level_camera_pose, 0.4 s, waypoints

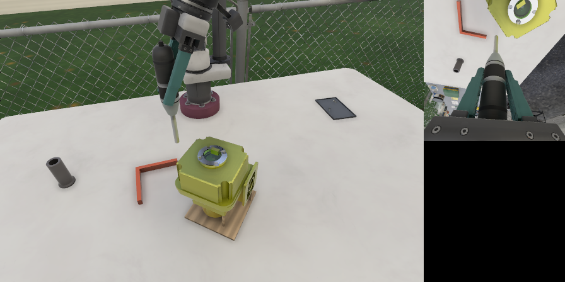R -91 214 388, -40 90 -15, 38 1 -93, 36. Camera 561, -2 65 76, 100 4 0
R477554347460590485538501407036

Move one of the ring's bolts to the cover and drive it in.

R499548343466591477556500417000
